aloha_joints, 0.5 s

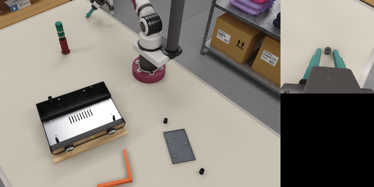R joints 104 63 74 54 34 -106, -47 -608 22, 31 -53 -79, -86 -50 0, 30. Camera 692 695 970, -44 -48 -76, -75 66 1
[1.819, 1.104, 1.285, 0.943, 0.587, -1.843, 0.38]

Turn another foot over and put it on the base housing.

[1.815, 1.121, 1.271, 0.954, 0.579, -1.843, 0.38]
